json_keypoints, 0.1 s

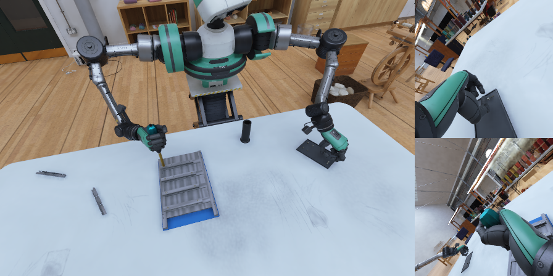R 421 -262 214, 7 100 5, 98 -8 16, 0, tips 36 65 102, 20 36 70, 6 34 70, -9 30 67, -20 29 65. L 558 354 31, 7 8 -99, -86 -49 -10, 0, tips 17 -37 106, 18 -57 108, 7 -44 74, -10 -40 66, -21 -39 60. Base. Camera 956 -221 694, -70 12 -71, 21 98 -5
{"right": {"points": [413.1, -381.7, 208.4, 411.6, -261.3, 212.3, 431.3, -262.9, 215.5], "thumb": [36.1, 65.3, 101.7], "index": [19.8, 36.0, 70.3], "middle": [5.6, 34.3, 70.2], "ring": [-8.7, 29.7, 66.9], "little": [-20.5, 28.5, 65.5]}, "left": {"points": [549.9, 344.3, 150.5, 549.2, 349.0, 30.2, 566.5, 358.8, 32.1], "thumb": [17.2, -36.5, 106.1], "index": [18.4, -57.3, 108.1], "middle": [6.5, -43.9, 74.1], "ring": [-9.9, -40.0, 65.8], "little": [-21.2, -38.8, 59.7]}, "base": [0.0, 0.0, 0.000]}

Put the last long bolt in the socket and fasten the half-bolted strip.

{"right": {"points": [413.2, -381.6, 202.6, 411.8, -261.3, 208.2, 431.5, -262.9, 211.4], "thumb": [34.0, 71.1, 98.1], "index": [21.6, 45.4, 55.0], "middle": [5.1, 45.3, 57.2], "ring": [-10.0, 40.4, 52.5], "little": [-21.5, 38.5, 46.6]}, "left": {"points": [550.9, 344.3, 150.5, 550.1, 349.1, 30.2, 567.4, 358.9, 32.1], "thumb": [17.0, -36.3, 106.6], "index": [18.1, -57.2, 108.0], "middle": [6.5, -44.0, 74.4], "ring": [-9.9, -40.0, 65.4], "little": [-21.1, -38.9, 59.4]}, "base": [0.1, 0.0, 0.000]}
